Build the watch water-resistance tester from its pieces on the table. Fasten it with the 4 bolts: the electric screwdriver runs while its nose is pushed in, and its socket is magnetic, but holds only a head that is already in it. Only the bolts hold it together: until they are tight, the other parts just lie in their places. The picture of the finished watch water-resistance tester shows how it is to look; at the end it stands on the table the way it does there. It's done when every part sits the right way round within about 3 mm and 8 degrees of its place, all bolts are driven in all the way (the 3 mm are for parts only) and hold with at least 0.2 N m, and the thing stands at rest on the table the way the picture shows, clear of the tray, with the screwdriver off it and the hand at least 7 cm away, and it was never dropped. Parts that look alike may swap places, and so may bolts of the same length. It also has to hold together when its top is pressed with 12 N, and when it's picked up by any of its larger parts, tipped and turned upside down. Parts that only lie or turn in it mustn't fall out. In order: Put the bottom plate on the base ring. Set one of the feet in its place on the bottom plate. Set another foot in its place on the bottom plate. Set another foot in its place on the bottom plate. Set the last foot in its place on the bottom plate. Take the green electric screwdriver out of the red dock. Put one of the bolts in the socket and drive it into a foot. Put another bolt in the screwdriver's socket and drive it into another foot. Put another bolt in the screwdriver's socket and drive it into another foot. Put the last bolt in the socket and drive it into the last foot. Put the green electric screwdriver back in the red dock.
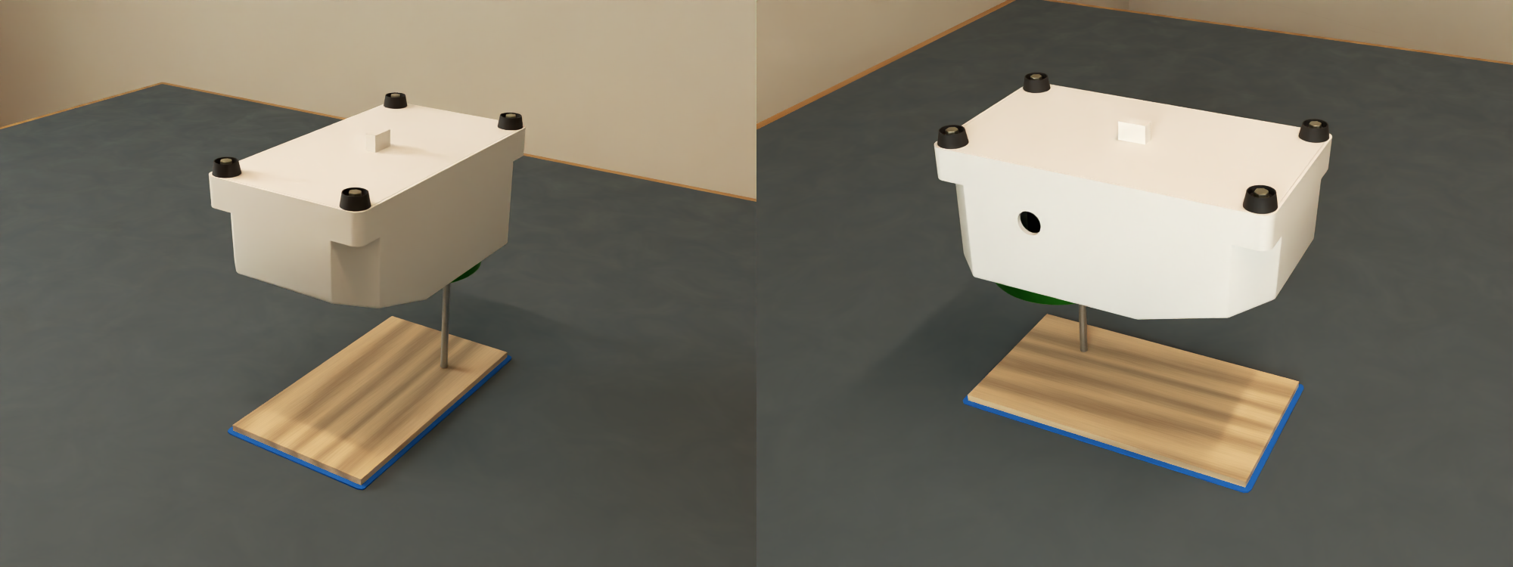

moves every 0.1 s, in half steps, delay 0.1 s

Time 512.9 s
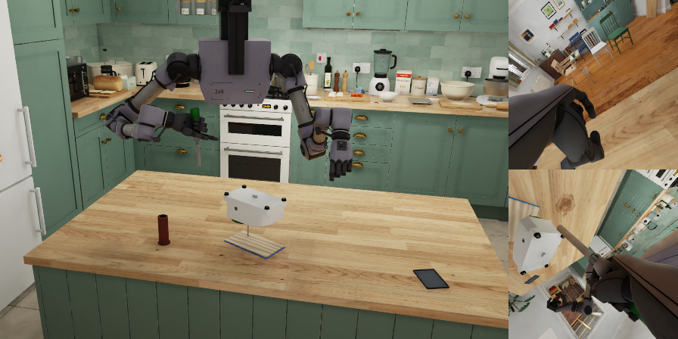C519 R462615677586506449546534582000t533578594i526610621m505538566r489532564l475528565e365623741 L575647643499600500513500599011t516472608i523435610m505457574r489460566l473462559e568645731

R483458495511500501500m502507492r501509490l499511481
R485462494511500501500m502507492r501509490l499511481e431348458
R489476493507500502500i500499501m502507492r501509490l499511481e451368460
Rm502507492r501509490l499511481
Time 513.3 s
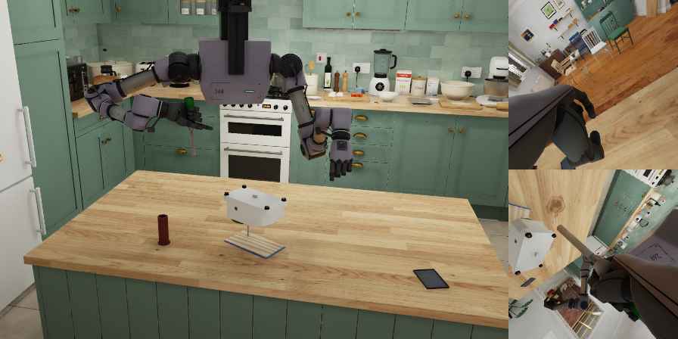C519 R458607676586511451544529585000t533578594i526610621m505538566r489532564l475528565e349596733 L575647643500600500513500599011t516472608i523435610m505457574r489460566l473462559e568645731

Rm502507492r501509490l499511481
Ri500501500m502507492r501509490l499511481
Ri500501500m502507492r501509490l499511481
Rm502507492r501509490l499511481
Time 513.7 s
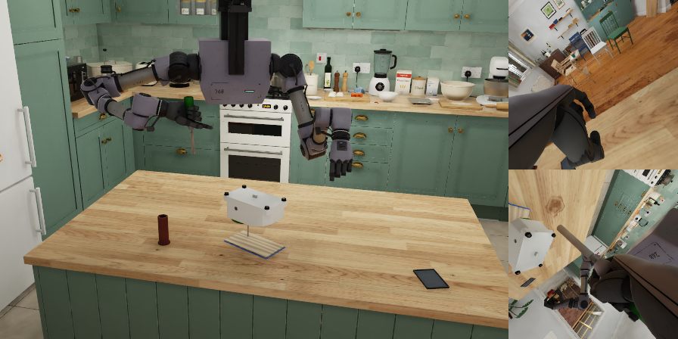C519 R459607676586511451545529585000t533578594i526610621m505538566r489532564l475528565e347589730 L575647643500600500513500599011t516472608i523435610m505457574r489460566l473462559e567645731

Rm502507492r501509490l499511481
R500498500501500502500m502507492r501509490l499511480
Rm502507492r501509490l499511480e498492497
R499502498m502507492r501509490l499511481
R491512492m502507492r501509490l499511481e501508504
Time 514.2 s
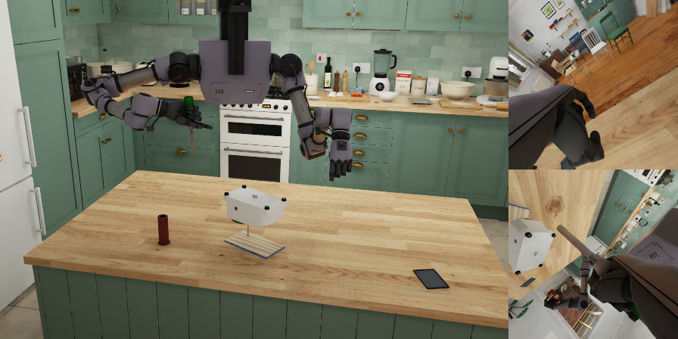C519 R459607676586511451545529585000t533578594i526610622m505538566r489532564l475527565e347588730 L575647643500600500513500599011t516472608i523435610m505457574r489460566l473462559e567644732

R482526484500502503500i500500499m502507492r501509490l499511481e502514509
R471542472497504502500m502507492r501509490l499511481
R459556464495506504500m502507492r501509490l499511481
R452568462497506505500m502507492r501509490l499511481
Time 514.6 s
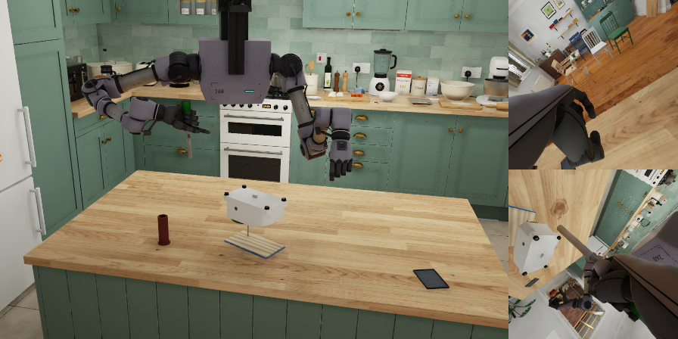C519 R454613672585511449546530583000t533578594i526610621m505538566r489532564l475528565e349594734 L575647643500600500513500599011t516472608i523435610m505457574r489460566l473462559e567645731

R447574465497506505500m502507492r501509490l499511481
R442576475499506506500m502507492r501509490l499511481
R435576482499506506500i500500501m502507492r501509490l499511481
R437576488499506506500m502507492r501509490l499511481
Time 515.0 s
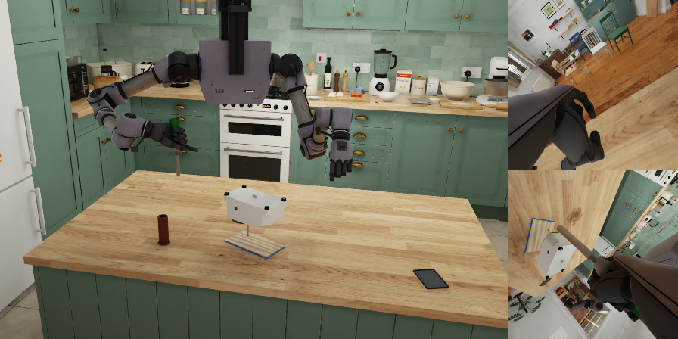C519 R444627666583511446548533581000t533578594i526610621m505538566r489532564l475528565e351600738 L576647643500600500513500599011t516472608i523435610m505457574r489460566l473462559e567645731

R441578493501506504500i500499501m502507492r501509490l499511481
R443580502502506506500m502507492r501509490l499511481
R442578510504504505500m502507492r501509490l499511481
R447574516504504505500m502507492r501509490l499511481
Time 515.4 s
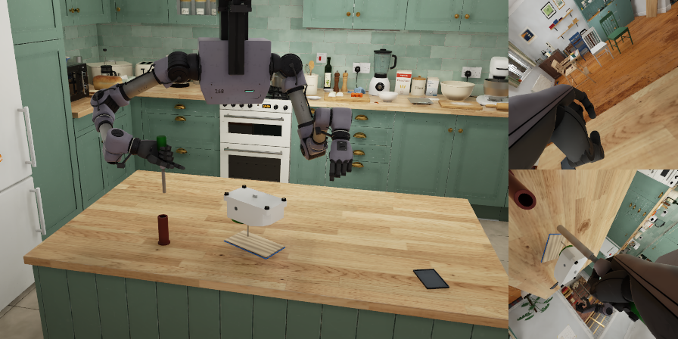C519 R431644664581513442551535579000t533578594i526610622m505538566r489532564l475528565e353604743 L576647643500600500513500599011t516472608i523435610m505457574r489460566l473462559e567645732

R458564518504504502500m502507492r501509490l499511481
R470550514m502507492r501509490l499511481
R479532509502502503500m502507492r501509490l499511481
R490516503m502507492r501509490l499511481
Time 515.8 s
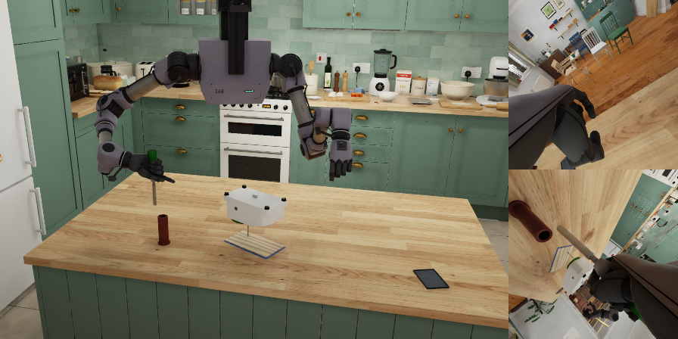C519 R421657668579514441552534578000t533578594i526610622m505538566r489532563l475528565e356609748 L575647643500600500513500599011t516472608i523435610m505457574r489460566l473462559e567645732

R496504501m502507492r501509490l499511481
Rm502507492r501509490l499511481
Rm502507492r501509490l499511481
Rm502507492r501509490l499511481
Ri500500499m502507492r501509490l499511481
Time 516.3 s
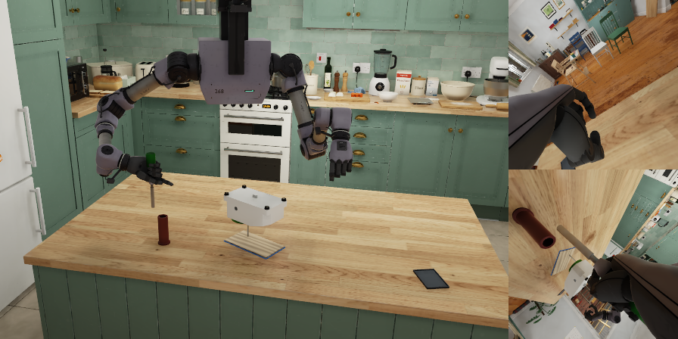C519 R420660668579516440552534578000t533578594i526610622m505538566r489532563l475528565e356610749 L575647643500600500513500599011t516472608i523435610m505457574r489460566l473462559e567645731

Rm502507493r501509490l499511481
Rm502507493r501509490l499511481
Rm502507492r501509490l499511481
Ri500499501m502507492r501509490l499511481
Rm502507492r501509490l499511481
Rm502507492r501509490l499511481
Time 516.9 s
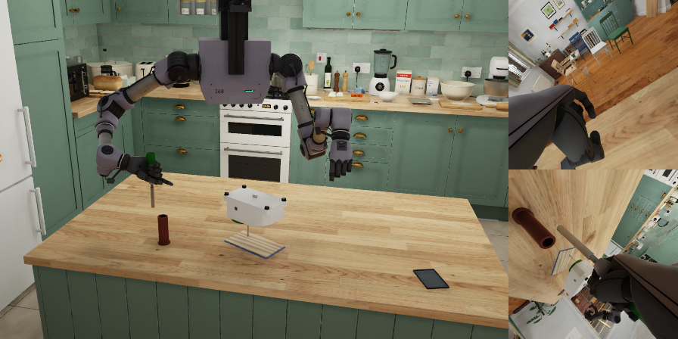C519 R420660668579516440552534578000t533578594i526609621m505538566r489532563l475528565e356609748 L575647643500600500513500599011t516472608i523435610m505457574r489460566l473462559e567645731

Ri500501500m502507492r501509490l499511481
Rm502507492r501509490l499511481
Rm502507492r501509490l499511481
R508500494i500501500m502507492r501509490l499511481
R522502483m502507492r501509491l499511481
R536504472502500499500m502507492r501509491l499511481
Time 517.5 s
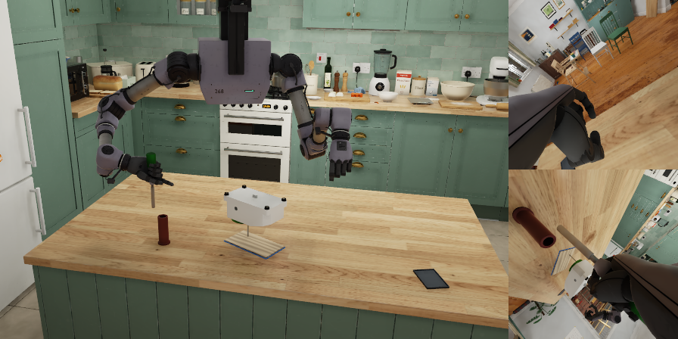C519 R422660667579516440552534578000t533578594i527611621m505538566r489532564l475528565e358613748 L575647643500600500513500599011t516472608i523435610m505457574r489460566l473462559e567645731

R547506463m502507492r501509490l499511481
R542514467i500501500m502507492r501509490l499511481
R527524479m502507492r501509490l499511481
R511534491i500499500m502507492r501509490l499511481
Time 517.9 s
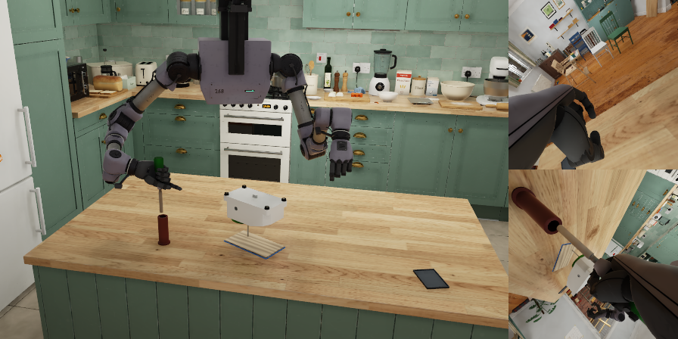C519 R429662661579515440553533578000t533578594i527612621m505538566r489532564l475528565e366624746 L576647643500600500513500599011t516472608i523435610m505457574r489460566l473462559e567645731

R503542498m502507492r501509490l499511481
R502548499m502507492r501509490l499511481
R500556500i500500499m502507492r501509490l499511481
R500564500m502507492r501509490l499511481
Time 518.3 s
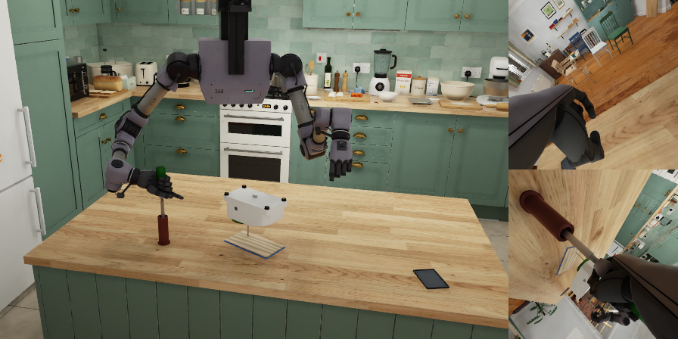C519 R430672660579515440553533578000t533578594i526610621m505538566r489532563l475528565e374631744 L575647643500600500513500599011t516472608i523435610m505457574r489460566l473462559e567645731

R498568501m502507492r501509490l499511481
R500562500i500499500m502507492r501509490l499511481
R499550498i500500501m502507492r501509490l499511481
R499532498m502507492r501509490l499511481
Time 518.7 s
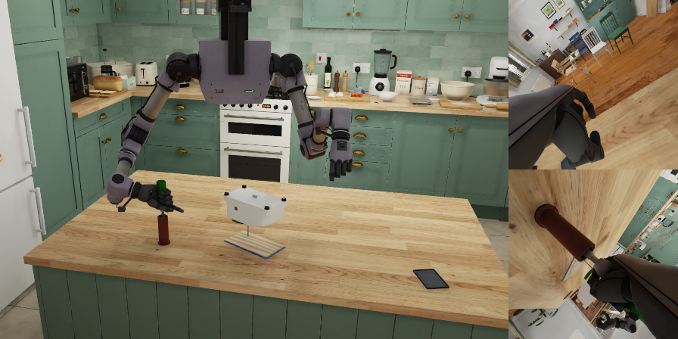C519 R430685660579514441553533578000t533578594i526610621m505538566r489532563l475528565e381637742 L575647643500600500513500599011t516472608i523435610m505457574r489460566l473462559e567645731

Rm502507492r501509490l499511481
Ri500499500m502507492r501509490l499511481
Rm502507492r501509490l499511481
Rm502507492r501509490l499511481
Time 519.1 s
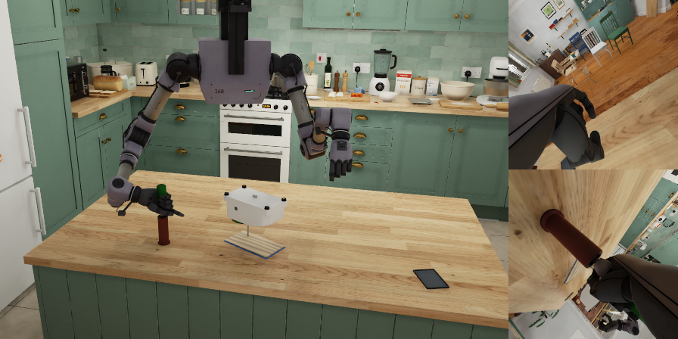C519 R430688660579515440553533578000t533578594i526610621m505538566r489532563l475528565e384638741 L575647643500600500513500599011t516472608i523435610m505457574r489460566l473462559e567645731

R500500500m502507492r501509490l499511481
R500504500m502507492r501509490l499511481
R500506500m502507492r501509490l499511481
R500508500m502507492r501509490l499511481
R500508500m502507492r501509490l499511481
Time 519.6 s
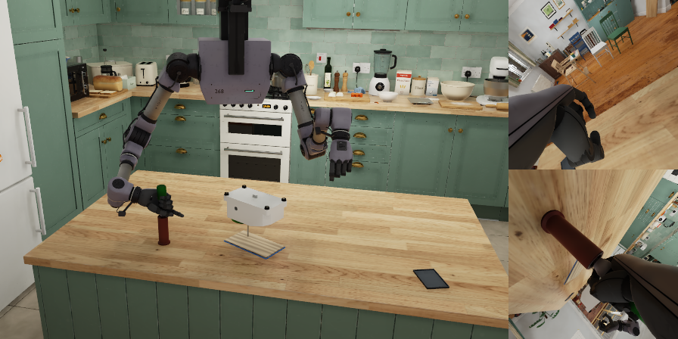C519 R430689660579515440553533578000t533578594i526610621m505538566r489532563l475528565e384639741 L575647643500600500513500599011t516472608i523435610m505457574r489460566l473462559e567645731

R500508500m502507492r501509490l499511481
R500508500m502507492r501509490l499511481
R500510500m502507492r501509490l499511481
R500510500m502507492r501509490l499511481
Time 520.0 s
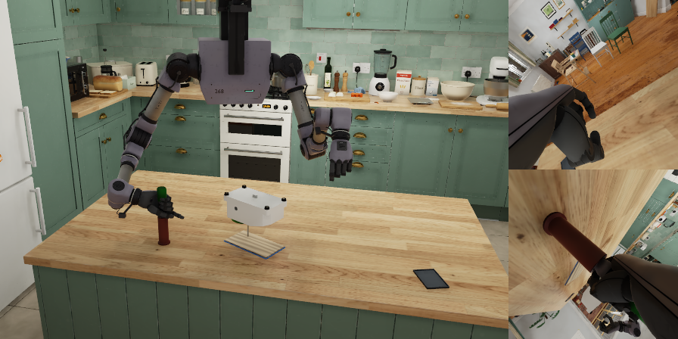C519 R430691660579515440553533578000t533578594i526610621m505538566r489532563l475528565e385639740 L575647643500600500513500599011t516472608i523435610m505457574r489460566l473462559e567645731

R500508500m502507492r501509490l499511481
R500500500500500500500i500501500m502507492r501509490l499511481
Rm502507492r501509490l499511481
Rm502507492r501509490l499511481
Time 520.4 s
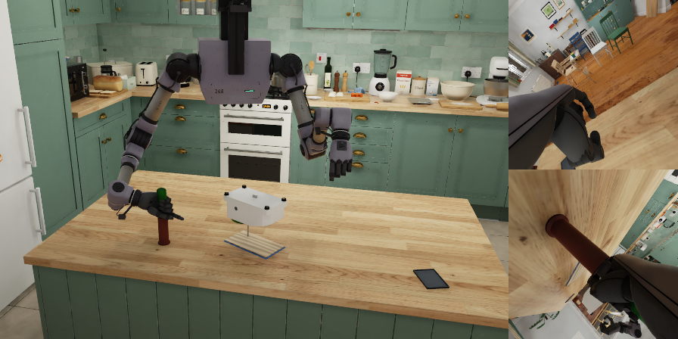C519 R430692660579515441552533578000t533578594i526610621m505538566r489532563l475528565e386640740 L575647643500600500513500599011t516472608i523435610m505457574r489460566l473462559e567645732

Rm502507492r501509490l499511481
Rm502507492r501509490l499511481
Ri500499500m502507492r501509490l499511481
Rm502507492r501509490l499511481
Rt500499502m500502499r500503497l498507491
Rt499486515i500498502m500500506r500502500l499506492
Rt495460529i500501501m500510535r500503519l499503500
Rt489436529i500496502m500538553r499528550l498511526
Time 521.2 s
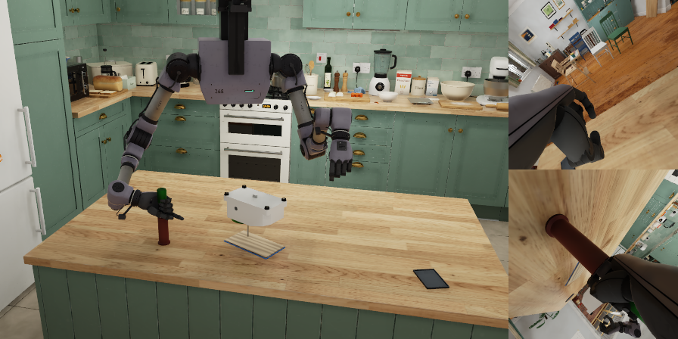C519 R430692660579515441552533578000t532576598i526610621m505538569r489533565l475529567e386640740 L575647643500600500513500599011t516472608i523435610m505457574r489460566l473462559e567645731

Rt487432516i499495502m500559548r495563555l492541541
Rt488452504i500497502m500554526r495564537l487566533
Rt492471497i500499501m500535506l488560510
Rt495485497i500498501m500517500r499515499l494530496
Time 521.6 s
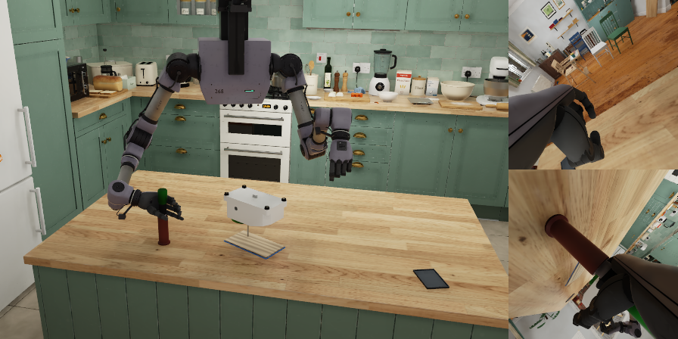C519 R430692660579515440553533578079t520504627i526607624m505590626r486585624l468567610e385640740 L575647643500600500513500599011t516472608i523435610m505457574r489460566l473462559e567645731

Rt498491497i500497501r499510498l498509496
R499500498l499505497
R489500506
R475500517i500499500r500502500l499505497
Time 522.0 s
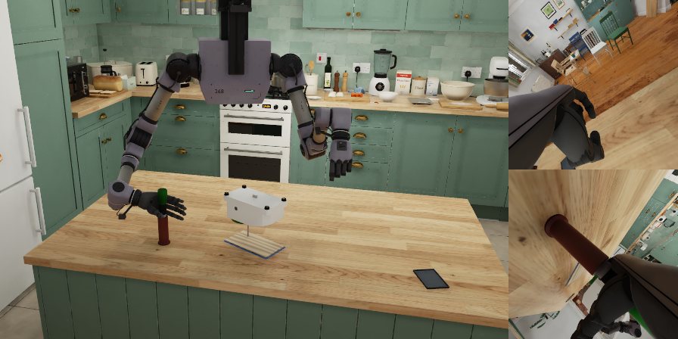C519 R430692660579515440553533578096t515488623i526605625m505606626r484604622l461597606e385640740 L575647643500600500513500599011t516472608i523435610m505457574r489460566l473462559e567645731

R455500533r500501500
R442500543
R439500545i500501500
R442500543l499504498
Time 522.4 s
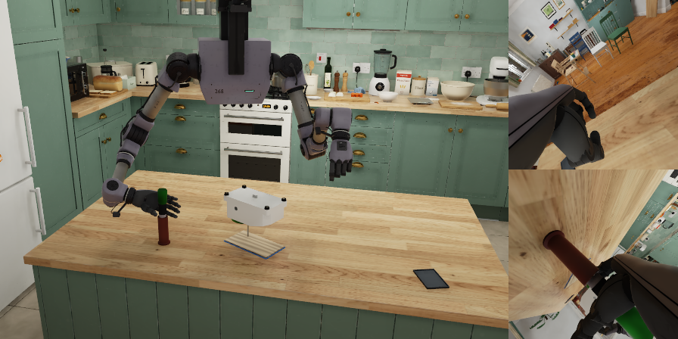C519 R422692666579515441552533578096t515488623i526604625m505606626r484606622l461598605e380636744 L575647643500600500513500599011t516472608i523435610m505457574r489460566l473462559e567645732

R453500534i500501500
R467500526
R484500512
hold
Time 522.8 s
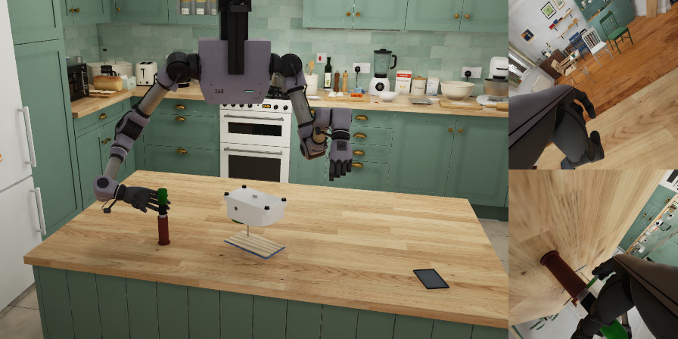C519 R412692674579515441552533578096t515488623i526605624m505607626r484606622l460602603e374631748 L575647643500600500513500599011t516472608i523435610m505457574r489460566l473462559e567645732

R500500500
hold
hold
hold
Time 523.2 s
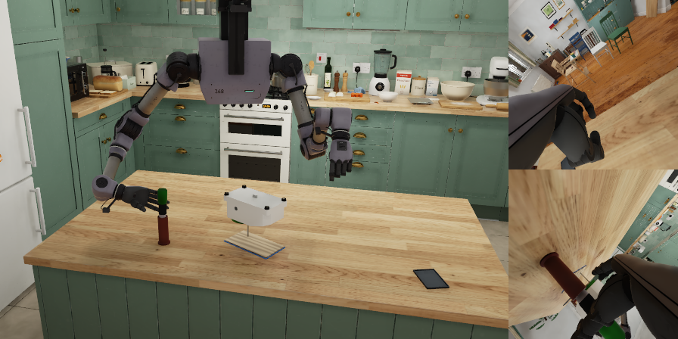C519 R411692674579515441552533578096t515488623i526605624m505607626r484606622l460602603e374631748 L575647643500600500513500599011t516472608i523435610m505457574r489460566l473462559e567645731

hold
hold
hold
hold
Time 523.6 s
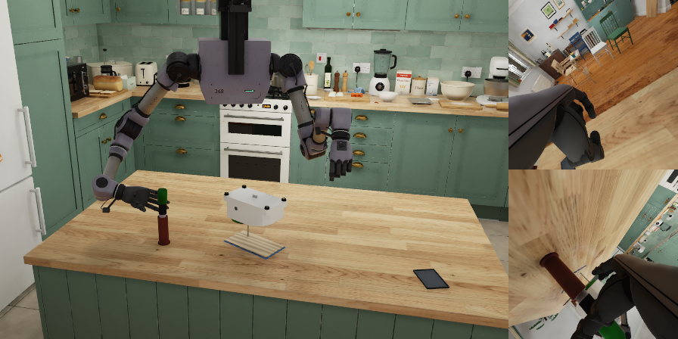C519 R411692674579515441552533578096t515488623i526605624m505607626r484606622l460602603e374631748 L575647643500600500513500599011t516472608i523435610m505457574r489460566l473462559e567645731

done
